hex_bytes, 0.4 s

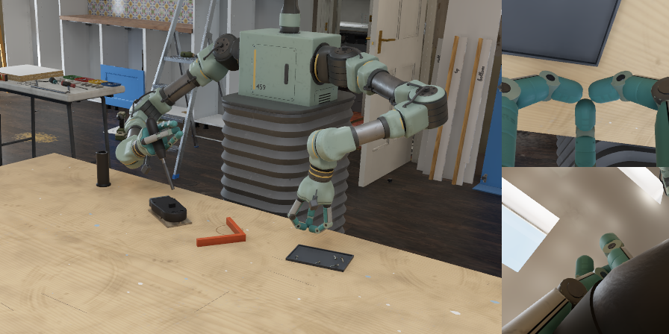R -214 450 1821, 60 -49 -64, 73 0 69, 27, tips 0 27 135, 16 15 157, -14 7 155. L 164 637 1567, -13 98 13, -93 -8 -35, 8, tips 0 12 132, 10 -6 132, -11 -6 133. Base. Camera 689, 1 29 96, 100 -3 0

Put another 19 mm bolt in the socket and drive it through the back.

802801804800800800CE88008008007D87DD7F980A7F57F4A906F586088C8C13F2F1C800800800800800800800800800800800800
